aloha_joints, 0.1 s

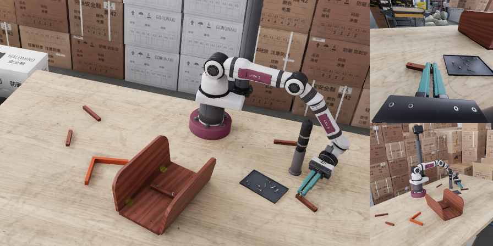R joints -80 81 59 -97 103 -69, 291 390 30, 83 -44 -34, -47 -88 -2, 6. Camera 1606 226 1195, -79 -16 -59, -25 97 7
[-1.394, 1.412, 1.030, -1.684, 1.801, -1.209, 0.07]

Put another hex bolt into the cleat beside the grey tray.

[-1.394, 1.418, 1.024, -1.684, 1.801, -1.208, 0.00]
